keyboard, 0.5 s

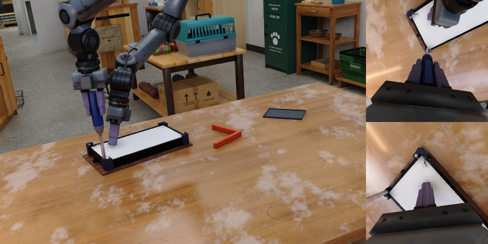R -290 535 1321, -26 95 -17, 2 18 98, 0. L -297 382 1200, 0 100 -1, 100 0 -10, 30. Base. Camera 583, -3 35 94, 100 10 0

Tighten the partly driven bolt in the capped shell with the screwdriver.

R> z2 L> d1 r17 x30
